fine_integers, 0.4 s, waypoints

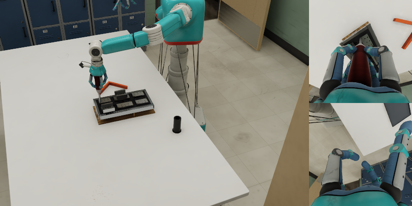R 378 -280 253, 0 0 -100, 60 -80 0, 13, tips 0 -13 111, 94 0 110, 0 13 111, -92 0 112. L 485 592 186, 3 1 -100, 50 -86 1, 26, tips 0 20 122, 19 0 122, 0 -19 122, -18 0 122. Base. Camera 239 2112 1233, -3 -79 -61, -100 3 1
37762,-27995,25333,-29790,-9854,-42,1277,0,-1304,11126,9447,0,11011,0,1313,11115,-9222,0,11203,48525,59184,18634,-30308,-8176,-514,2553,0,2022,12187,1894,0,12181,0,-1871,12169,-1797,0,12161,0,0,0

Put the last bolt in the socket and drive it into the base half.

37846,-27935,25388,-29733,-10035,-4,1332,0,-1356,11123,9753,0,10706,0,1366,11112,-9534,0,10901,48490,59184,17845,-30337,-8146,-382,1139,100,-873,10204,-2008,-100,8985,400,2028,8778,1608,-100,9760,-117,6,-8
